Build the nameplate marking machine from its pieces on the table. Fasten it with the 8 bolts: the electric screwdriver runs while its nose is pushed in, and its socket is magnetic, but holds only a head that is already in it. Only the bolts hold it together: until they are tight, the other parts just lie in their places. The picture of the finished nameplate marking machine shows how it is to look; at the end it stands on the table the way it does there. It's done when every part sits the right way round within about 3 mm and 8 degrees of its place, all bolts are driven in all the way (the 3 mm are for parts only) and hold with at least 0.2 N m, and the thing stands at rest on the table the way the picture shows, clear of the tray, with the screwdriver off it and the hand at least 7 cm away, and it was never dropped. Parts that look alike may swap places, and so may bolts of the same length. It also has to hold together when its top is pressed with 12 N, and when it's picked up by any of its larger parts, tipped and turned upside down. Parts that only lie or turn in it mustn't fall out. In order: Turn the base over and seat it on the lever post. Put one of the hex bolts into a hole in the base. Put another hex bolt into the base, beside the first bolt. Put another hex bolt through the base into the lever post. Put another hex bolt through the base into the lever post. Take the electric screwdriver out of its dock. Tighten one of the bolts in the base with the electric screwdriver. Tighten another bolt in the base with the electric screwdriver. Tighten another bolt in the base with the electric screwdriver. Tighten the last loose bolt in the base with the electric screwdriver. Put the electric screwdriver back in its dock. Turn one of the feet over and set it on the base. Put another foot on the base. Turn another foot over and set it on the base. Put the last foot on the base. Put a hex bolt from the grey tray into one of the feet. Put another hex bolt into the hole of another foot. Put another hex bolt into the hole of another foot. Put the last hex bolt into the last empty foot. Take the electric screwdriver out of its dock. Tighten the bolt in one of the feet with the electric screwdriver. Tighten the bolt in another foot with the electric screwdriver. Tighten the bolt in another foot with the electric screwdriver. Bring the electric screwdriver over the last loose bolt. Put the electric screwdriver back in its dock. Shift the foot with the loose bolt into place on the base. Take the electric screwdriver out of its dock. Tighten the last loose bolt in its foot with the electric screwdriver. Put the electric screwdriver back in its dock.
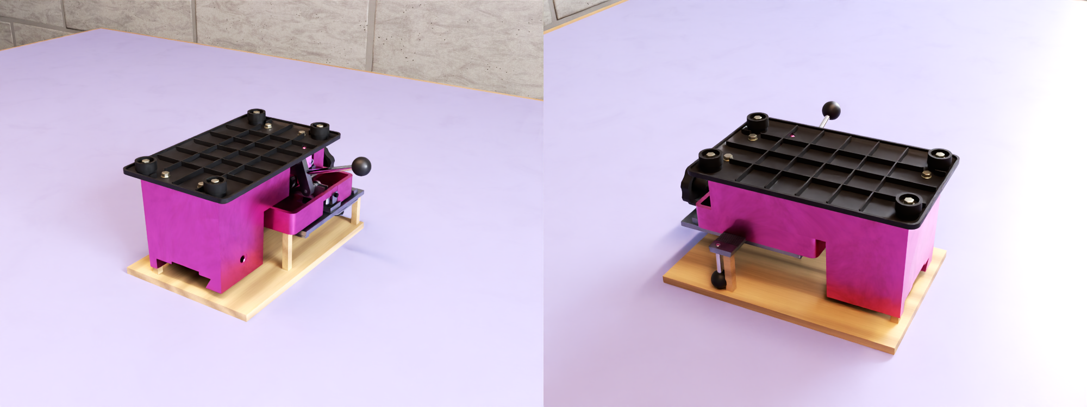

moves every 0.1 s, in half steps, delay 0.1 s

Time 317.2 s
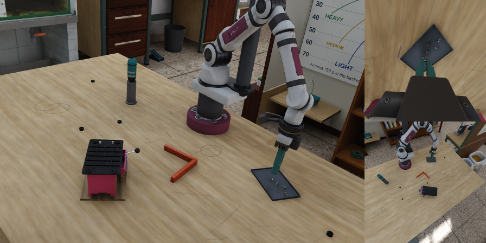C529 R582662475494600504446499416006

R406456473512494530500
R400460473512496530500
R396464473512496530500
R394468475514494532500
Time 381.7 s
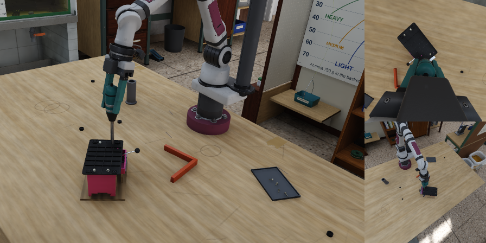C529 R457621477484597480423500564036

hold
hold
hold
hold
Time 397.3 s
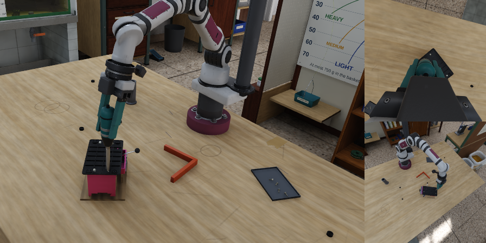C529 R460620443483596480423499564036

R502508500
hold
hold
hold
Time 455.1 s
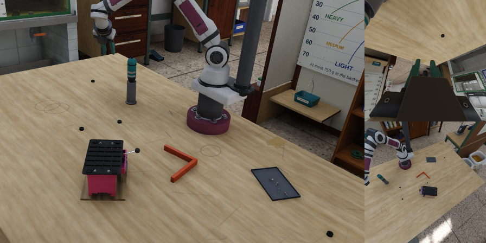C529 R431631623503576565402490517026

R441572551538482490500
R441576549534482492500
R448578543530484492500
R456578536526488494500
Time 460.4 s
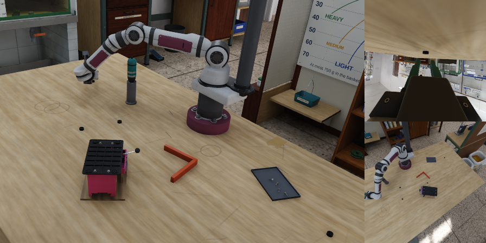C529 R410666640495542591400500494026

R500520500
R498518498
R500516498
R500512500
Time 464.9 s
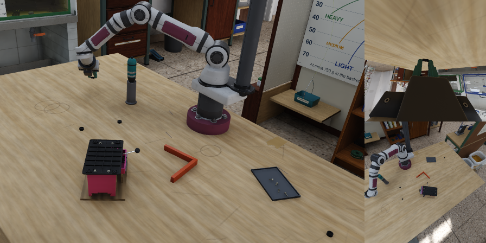C529 R413662627496573569400499496015

R515496432440502497500
R515498430440502497500
R515502430440502499500
R515508430440504499500
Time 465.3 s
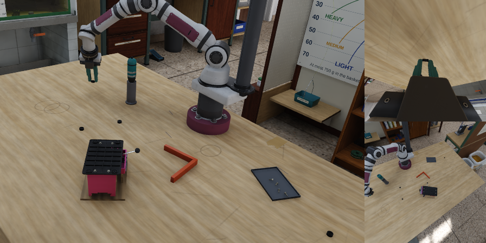C529 R416661612498594534400499499015

R515510430438504497500
R513514428438502497500
R511516428438502499500
R511522436446502501500
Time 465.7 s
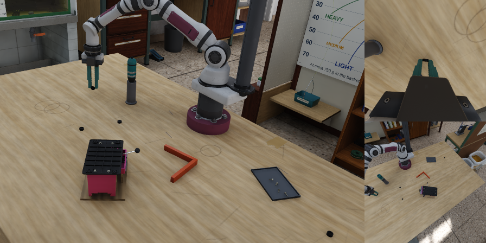C529 R419663598500600492400500501015

R509528444454502502500
R506532462466502500500
R504530480480500500500
R502526492
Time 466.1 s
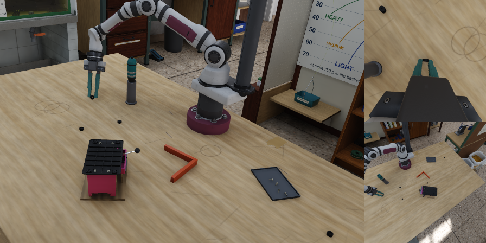C529 R421668586499592461400500503015

R500518498
R500510500
hold
hold
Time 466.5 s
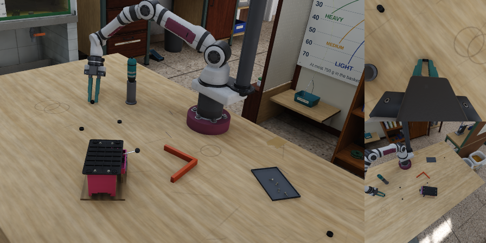C529 R421672585499591458400500503015

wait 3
R500500500500500500515
R500500500500500500509
hold
hold
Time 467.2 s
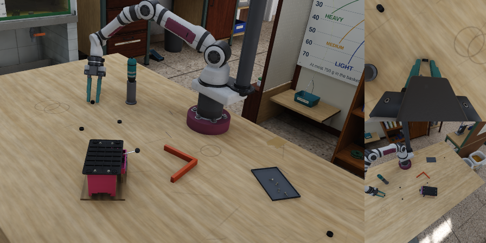C529 R421672585499591458400500503030

hold
R500500500508500500500
R500498500518500500500
R500498498532500498500
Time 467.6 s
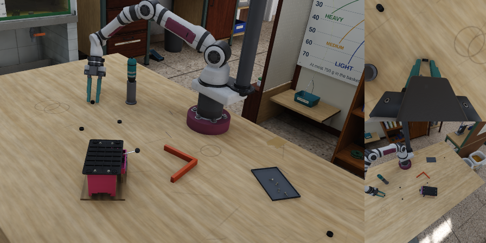C529 R421672585499592460400500503024

R500498496544500498500
R500498496550500499500
R500496496552500499500
R500498494550500499500
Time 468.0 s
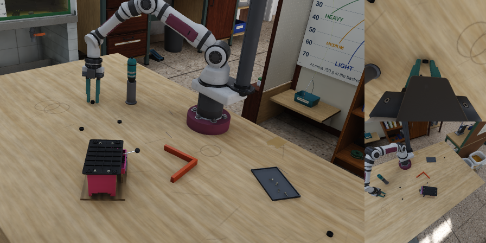C529 R421672585500599487400500503024

R498498494550500499500
R498500496552500499500
R500502498554500499500
R500502498556500499500
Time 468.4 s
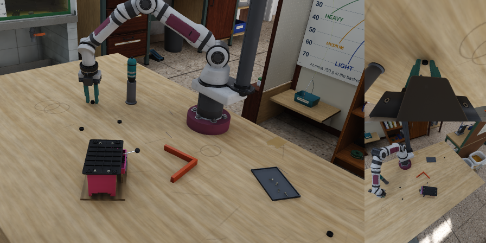C529 R421672584501597524400500503024

R498500500558500499500
R498498502560502499500
R500498502560500501500
R500498502558500499500
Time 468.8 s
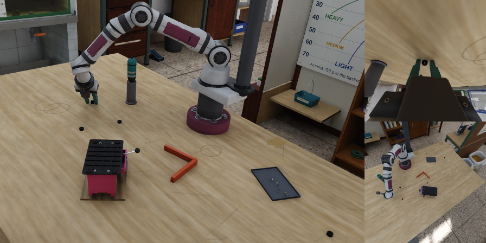C529 R421672584503579561400501503024

R500500502558500499500
R502500502550500499500
R502500502540500500500
R502502502530500500500
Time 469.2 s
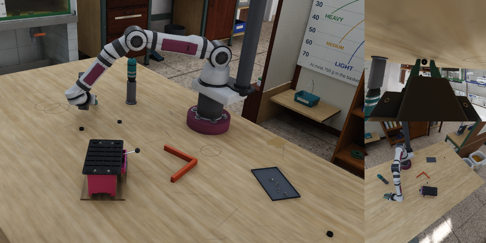C529 R421671584503549587400500503024

R502502502520500498475
R502500502512500498500
hold
hold
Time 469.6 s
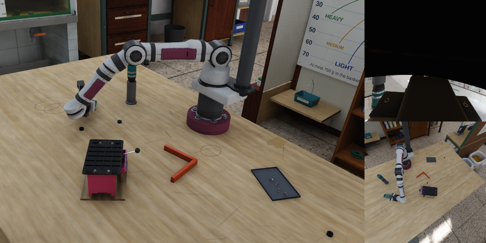C529 R421671584503535594400501503016

hold
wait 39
R500498498
R500490498
R502476496498500500500
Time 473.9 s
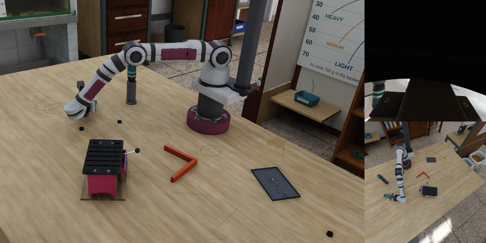C529 R421671584503534594400501503016

R504458482492500500500
R508444464486502500500
R513440440476502502500
R519446420466502502500
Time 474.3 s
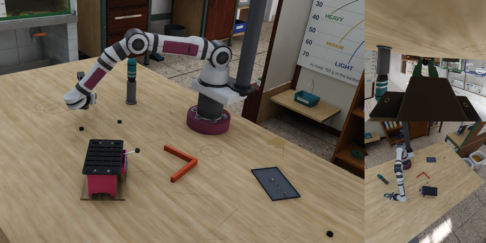C529 R422662579502541591400500503016

R523452410460502500500
R523456406458502500500
R525462402458502500500
R527466400456502500500
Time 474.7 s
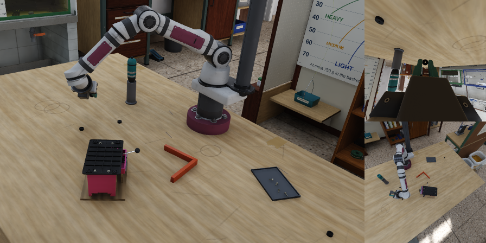C529 R426652560502565576400499503016

R527470398456502500500
R525474396454502500500
R525478394454500500500
R525480392454500500500
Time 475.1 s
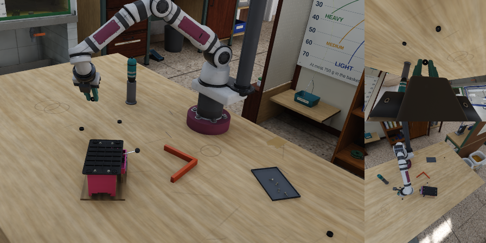C529 R432646539501585552400499504016

R525480394454500500500
R525480394454500500500
R523482392452500500500
R523486392452500500500
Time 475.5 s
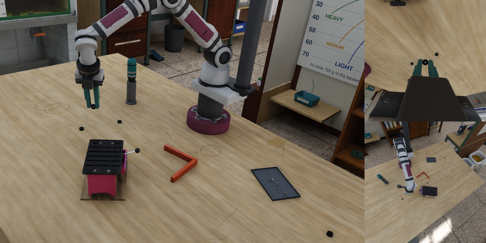C529 R437642516500597523400499503016

R523490392452500502500
R525490392452500502500
R523496396454500500500
R523504402458500500500
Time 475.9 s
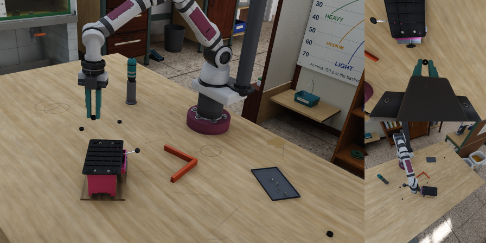C529 R442640494499600491400499504016

R519512420464500500500
R515518440472500500500
R508522464482500500500
R504524482490500502500
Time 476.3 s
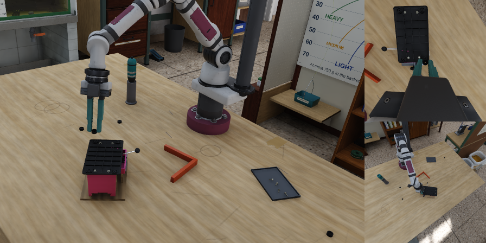C529 R445643479499595469400500504016

R502520494
R502514498498500500500
hold
R500502500
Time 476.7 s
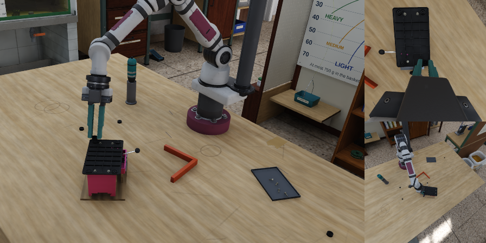C529 R446646478499594466400500504016

hold
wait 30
R500504502
R502506502
R502508502
